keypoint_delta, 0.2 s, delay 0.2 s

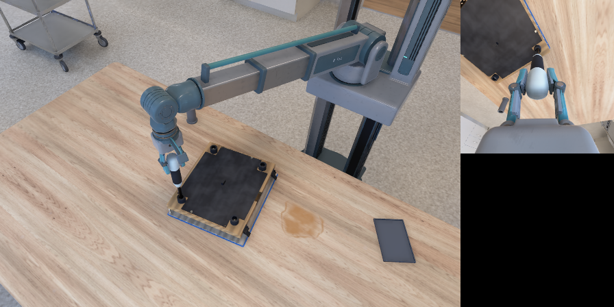R -176 783 634, 1 100 0, -83 1 -56, 36. Base. Camera 1032, -1 76 65, 100 2 0

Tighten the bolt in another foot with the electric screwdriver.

R499499501469500482528499521
